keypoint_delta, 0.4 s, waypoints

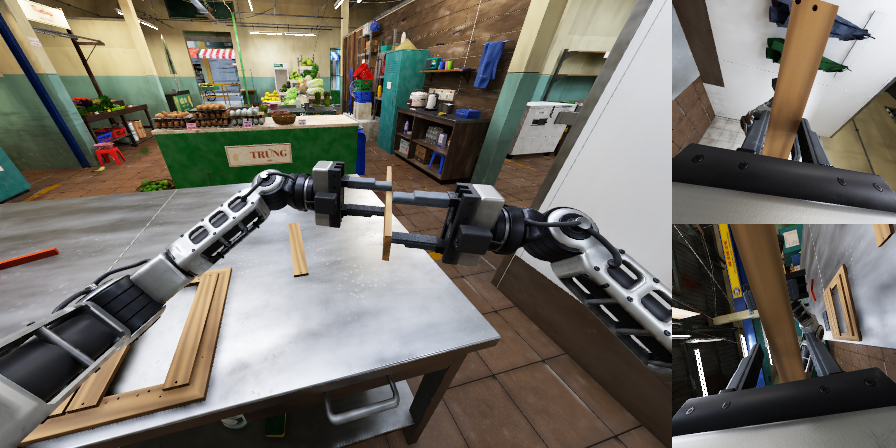R 93 179 295, -98 0 21, 0 100 0, 58. L 83 180 362, 98 0 -19, 0 -100 0, 38. Base. Head 11 33. Camera 1211, 0 54 84, 100 0 0

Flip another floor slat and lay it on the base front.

R498500501500500501500500499 L500500500500510500500490500 B500500500
